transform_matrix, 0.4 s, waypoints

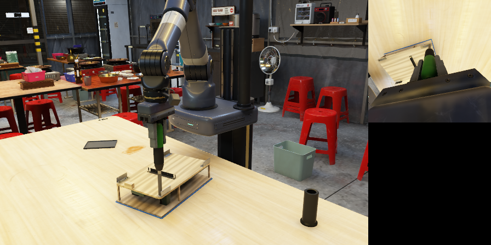R 486 326 1001, 1 1 -100, 95 32 1, 30. Base. Camera 979 1099 1332, -58 -76 -29, -79 61 -3
matrix: -0.321 0.947 0.012 0.486 0.947 0.321 0.005 0.326 0.001 0.013 -1.000 1.001; gripper: 0.030
base: 0.000 0.000 0.000

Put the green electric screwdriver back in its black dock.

matrix: -0.321 0.947 0.012 0.486 0.947 0.321 0.005 0.326 0.001 0.013 -1.000 1.032; gripper: 0.000
